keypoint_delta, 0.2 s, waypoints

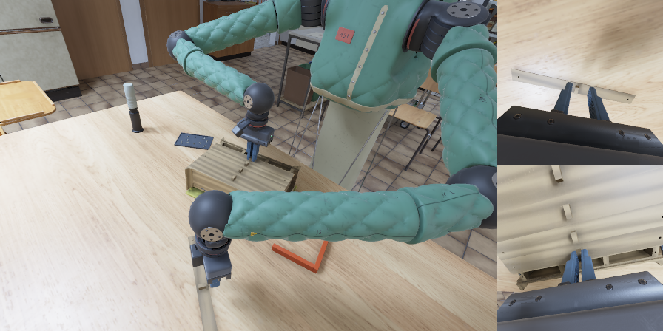R 59 507 677, 1 100 0, -88 1 47, 7. L -29 559 288, 0 100 0, 32 0 -95, 30. Base. Camera 621, 6 63 78, 100 -9 0

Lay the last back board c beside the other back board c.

R499502501520500487480501509 L500500500 B500500500
